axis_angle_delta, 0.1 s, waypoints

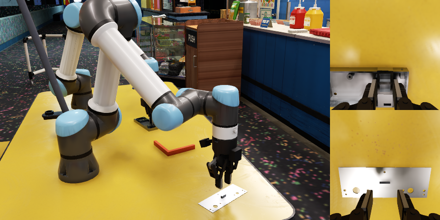R 521 -706 68, 0 0 -100, 88 47 0, 35. L 408 -48 41, 0 0 -100, 32 -95 0, 21. Camera 168 -1567 618, 19 93 -32, 98 -21 -3

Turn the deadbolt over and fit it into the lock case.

right position: 0.0 0.0 0.0
left position: 0.0 0.0 -0.1; rotation: -0.92 -0.39 0.04 0.5; gripper: 3.5
